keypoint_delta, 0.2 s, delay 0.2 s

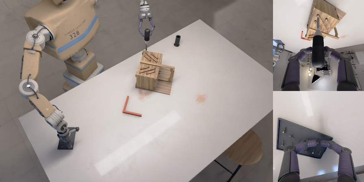R -411 1361 501, 2 100 -7, 35 -8 -93, 7, tips 0 -12 130, 0 12 130. L 75 1036 1126, 11 80 -59, 98 2 21, 28, tips 0 22 145, 0 -23 146. Base. Camera 2135, 0 84 55, 100 0 0

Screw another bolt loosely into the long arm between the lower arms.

R499502500501499496501500506i500500500 L500499500485500497514501503t500472487i500540479 B500500500
